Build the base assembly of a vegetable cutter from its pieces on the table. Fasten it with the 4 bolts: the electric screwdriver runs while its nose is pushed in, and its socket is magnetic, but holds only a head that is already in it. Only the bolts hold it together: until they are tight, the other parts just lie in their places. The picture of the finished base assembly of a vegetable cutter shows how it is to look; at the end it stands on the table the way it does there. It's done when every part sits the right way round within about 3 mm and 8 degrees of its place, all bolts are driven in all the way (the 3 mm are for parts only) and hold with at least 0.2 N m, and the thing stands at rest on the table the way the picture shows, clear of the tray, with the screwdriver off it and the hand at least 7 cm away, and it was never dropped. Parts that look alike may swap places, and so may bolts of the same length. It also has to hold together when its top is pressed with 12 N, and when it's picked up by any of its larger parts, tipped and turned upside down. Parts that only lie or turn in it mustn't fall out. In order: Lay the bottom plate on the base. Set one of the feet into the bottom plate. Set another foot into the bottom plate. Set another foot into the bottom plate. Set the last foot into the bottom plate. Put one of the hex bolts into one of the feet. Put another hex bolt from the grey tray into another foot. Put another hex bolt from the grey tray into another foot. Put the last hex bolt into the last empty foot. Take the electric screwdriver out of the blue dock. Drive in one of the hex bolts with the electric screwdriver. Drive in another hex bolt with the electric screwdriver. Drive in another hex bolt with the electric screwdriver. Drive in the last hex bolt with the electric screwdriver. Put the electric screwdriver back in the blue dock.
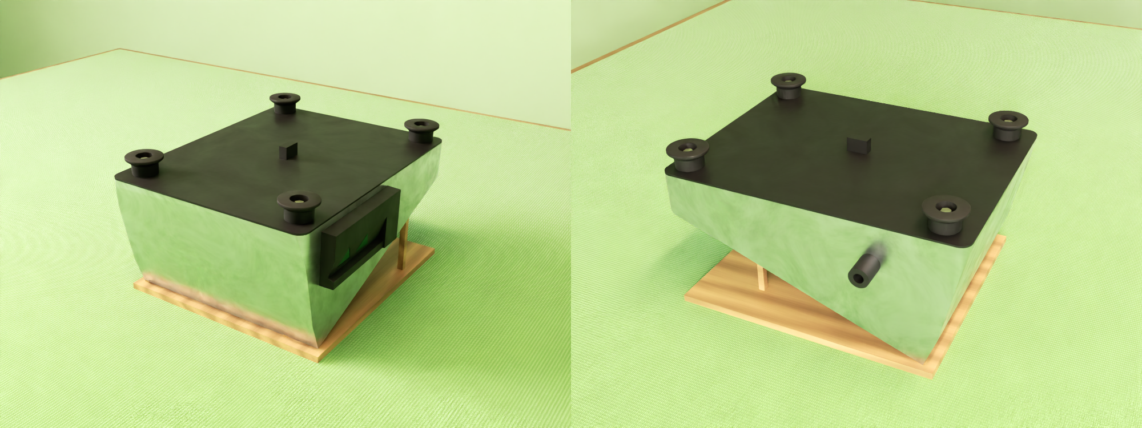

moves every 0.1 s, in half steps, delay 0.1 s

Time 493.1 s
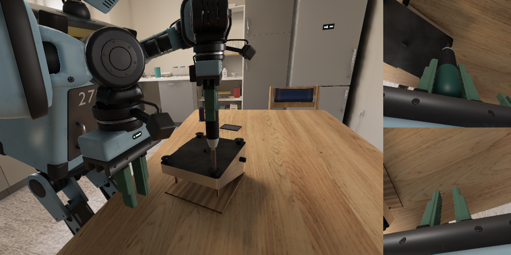C520 R479552316500600500457500410020e416491271 L515533362500600500482500402032e506477438

hold
hold
hold
hold
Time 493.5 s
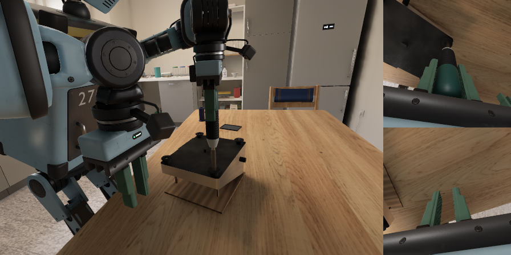C520 R479552316500600500457500410020e416491271 L515533362500600500482500402032e506477438

hold
hold
hold
hold
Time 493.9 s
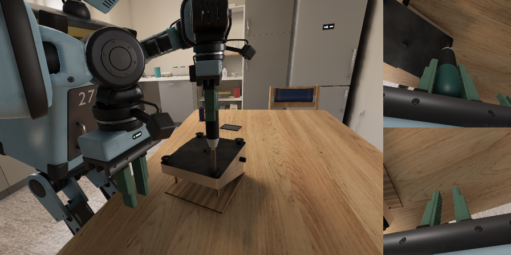C520 R479552316500600500457500410020e416491271 L515533362500600500482500402032e506477438

hold
L500506500
L499500498
L499492498
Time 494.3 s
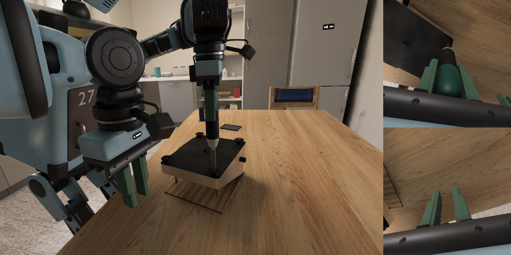C520 R479552316500600500457500410020e416491271 L515533362500600500482500402032e506477438

L500484500
L501474502
L508458512500496500500e498474511
L515454524500492500500
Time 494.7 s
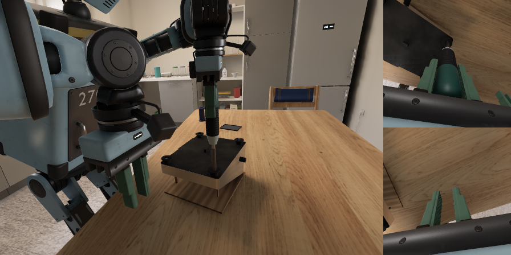C520 R479552316500600500457500410020e416491271 L515528362500600500482500402032e505474439

L527456541500488500500
L537462557500484500500
L548468572500480500500e517480566
L551478580500480500500
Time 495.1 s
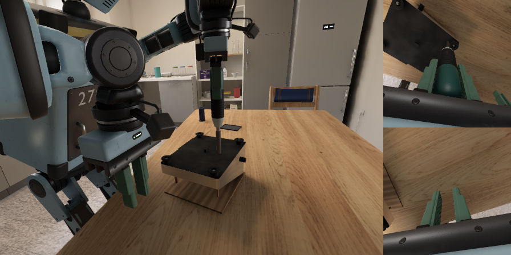C520 R479552316500600500457500410020e416491271 L522520372500600500492500400032e508469450

L555486585500478500500
L557494586500478500500
L557502586500478500500e510500573
L555512585500480500500
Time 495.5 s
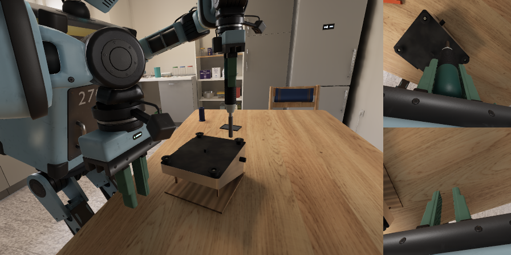C520 R479552316500600500457500410020e416491271 L534518390500600500508500400032e511469466

L548518577500482500500
L539524563501484502500
L530520545502486499500
L521516529502490499500
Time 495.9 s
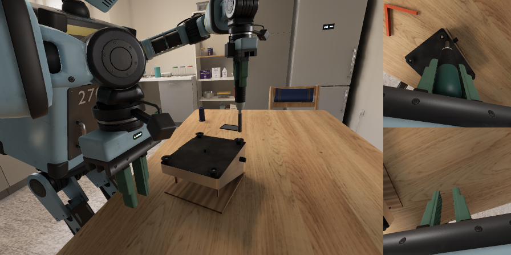C520 R479552316500600500457500410020e416491271 L542521404500600499520500402032e512471475

L509510514500494500500
hold
L501500502
hold
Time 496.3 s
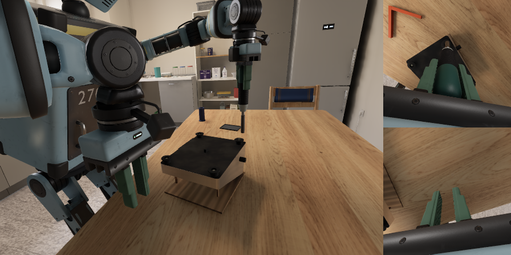C520 R479552316500600500457500410020e416491271 L545524409500600500525500403032e513473478

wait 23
L497500499
L496502499e500494500
L494504500
L494504500
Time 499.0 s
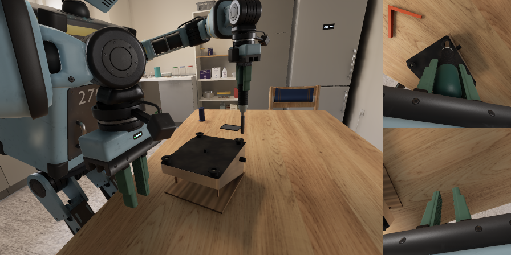C520 R479552316500600500457500410020e416492271 L545525408500600500525500403032e513473479

L493502498
L491508499
L491508499
L494506500
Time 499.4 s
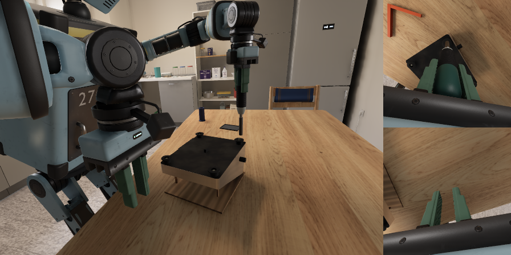C520 R479552316500600500457500410020e416491271 L543526408500600500525500403032e513473479

L496504499
L496504499
L497504499
hold
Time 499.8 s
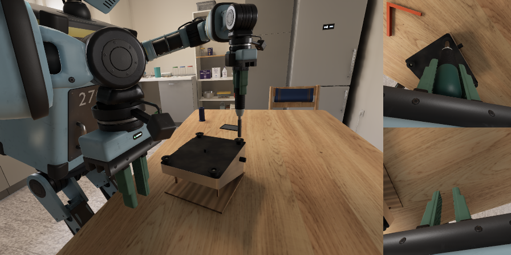C520 R479552316500600500457500410020e416491271 L542528408500600500525500403032e513473479

L500500500
L500500500
hold
L500500500
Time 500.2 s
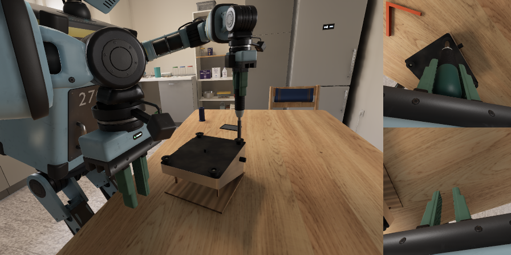C520 R479552316500600500457500410020e416491271 L542529408500600500525500403032e513474479

hold
L498502501
hold
L500500500
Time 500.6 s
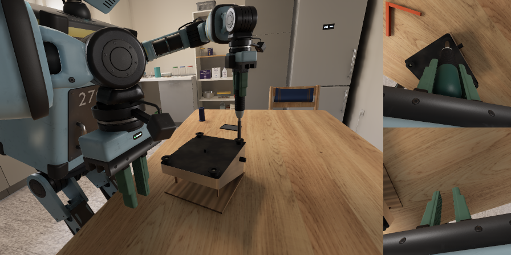C520 R479552316500600500457500410020e416491271 L542529408500600500525500403032e513474480

L500500500
hold
L500502500
hold
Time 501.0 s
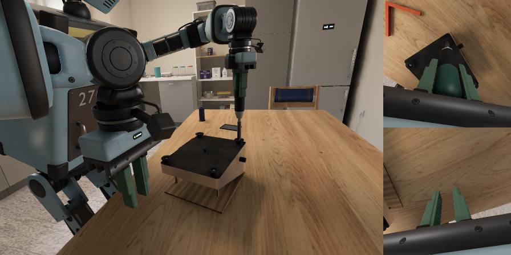C520 R479552316500600500457500410020e416491271 L542530408500600500525500403032e513474480

L500500500
L499502498
hold
L499504498
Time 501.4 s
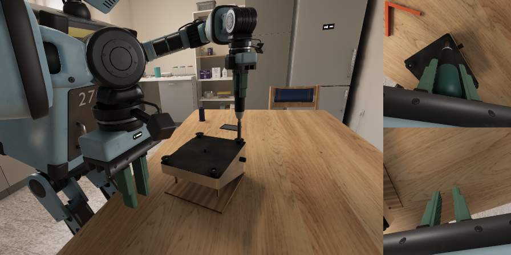C520 R479552316500600500457500410020e416491271 L542530408500600500525500403032e513474479

hold
hold
L500506500
hold
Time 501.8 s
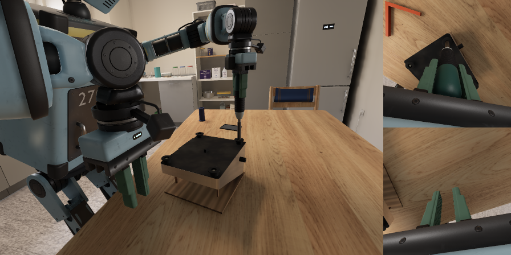C520 R479552316500600500457500410020e416491271 L542530408500600500525500403032e513475479

L500506500
L501506502
hold
L501506502
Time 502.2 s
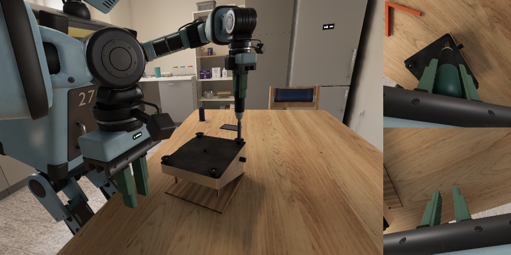C520 R479552316500600500457500410020e416491271 L542530408500600500525500403032e513475479

L498508501
hold
hold
L500508500
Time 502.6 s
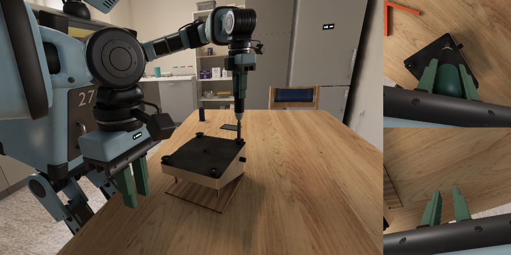C520 R479552316500600500457500410020e416491271 L542530408500600499525499403032e513475480

hold
hold
L501508502
hold
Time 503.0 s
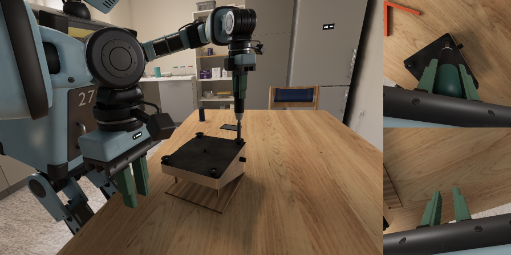C520 R479552316500600500457500410020e416491271 L542531408500600500525500403032e513475479

hold
L500508500
hold
L501508502
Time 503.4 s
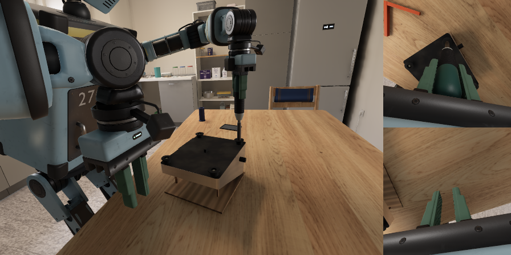C520 R479552316500600500457500410020e416491271 L542531408500600500525500403032e513475479

L501508502
hold
hold
L500508500
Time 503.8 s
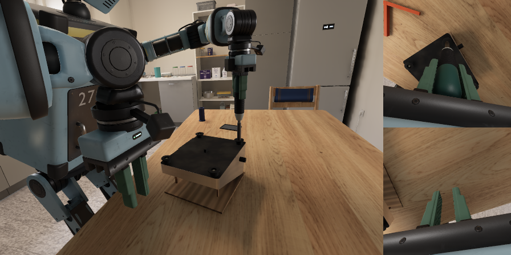C520 R479552316500600500457500410020e416491271 L542531408500600500525500403032e513475480

hold
L501508502
L501508502
hold
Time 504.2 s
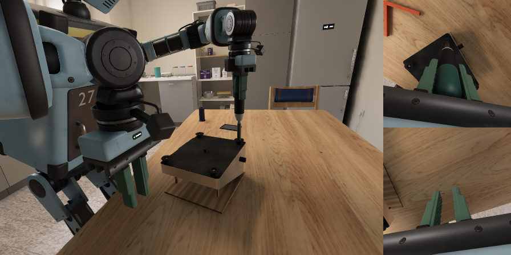C520 R479552316500600500457500410020e416491271 L542531408500600500525500403032e513475479

L501508502
L501510502
hold
hold
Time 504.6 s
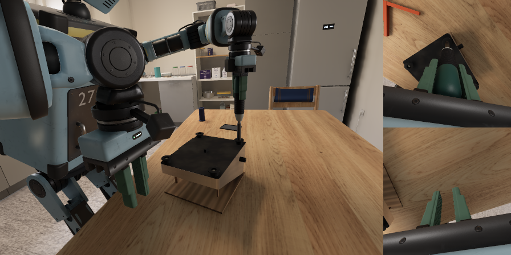C520 R479552316500600500457500410020e416491271 L542532408500600500525500403032e513476480

hold
L501508502
hold
L501510502
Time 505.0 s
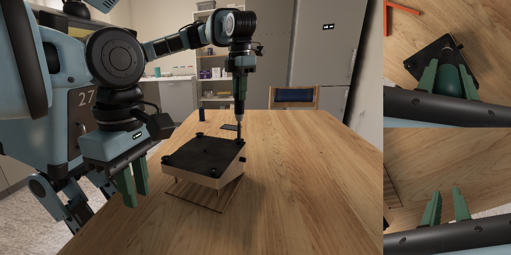C520 R479552316500600500457500410020e416491271 L542532408500600500525499403032e513476480

hold
hold
hold
L500510500
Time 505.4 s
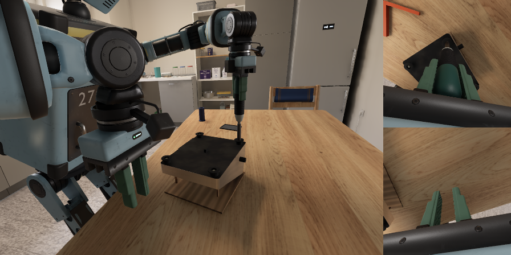C520 R479552316500600500457500410020e416491271 L542532408500600500525499403032e513476480

hold
hold
hold
hold
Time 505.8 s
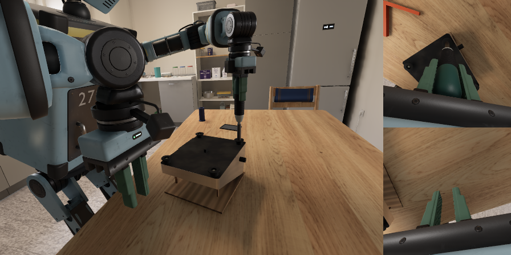C520 R479552316500600500457500410020e416491271 L542532408500600500525500403032e513476479

L501510502
hold
hold
hold
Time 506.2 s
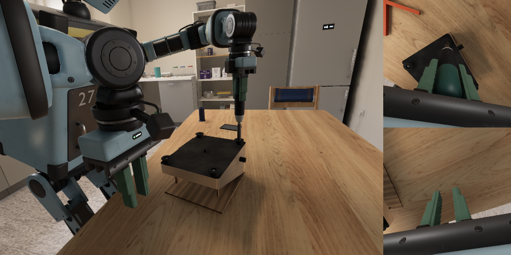C520 R479552316500600500457500410020e416491271 L542533408500600500526500403032e513476479

L501510502
hold
hold
hold
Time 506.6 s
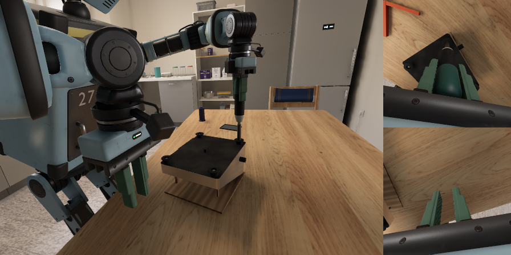C520 R479552316500600500457500410020e416491271 L542533408500600500525500403032e513476479

hold
hold
hold
hold
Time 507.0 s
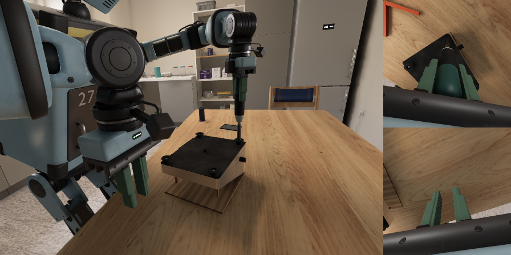C520 R479552316500600500457500410020e416491271 L542533408500600500525500403032e513476479

hold
hold
hold
hold
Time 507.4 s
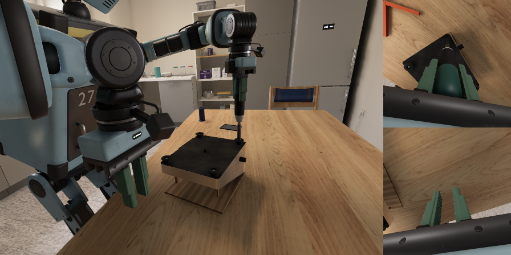C520 R479552316500600500457500410020e416491271 L542533408500600500525500403032e513476479

hold
hold
hold
hold
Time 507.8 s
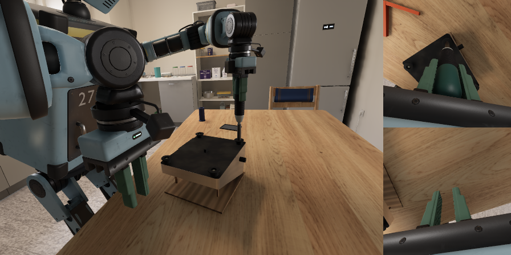C520 R479552316500600500457500410020e416491271 L542533408500600500525500403032e513476479

hold
hold
hold
hold
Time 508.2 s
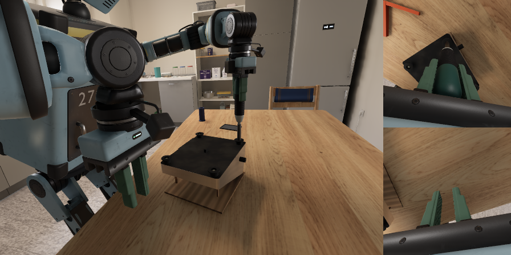C520 R479552316500600500457500410020e416491271 L542533408500600500525500403032e513476479

hold
hold
hold
hold
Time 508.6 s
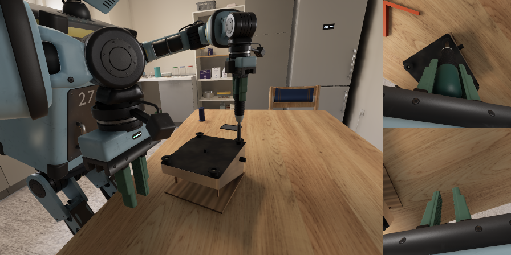C520 R479552316500600500457500410020e416491271 L542533408500600500525500403032e513476479

hold
hold
hold
hold
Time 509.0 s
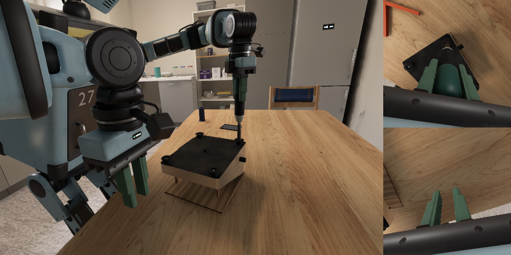C520 R479552316500600500457500410020e416491271 L542533408500600500525500403032e513476479

hold
hold
hold
hold
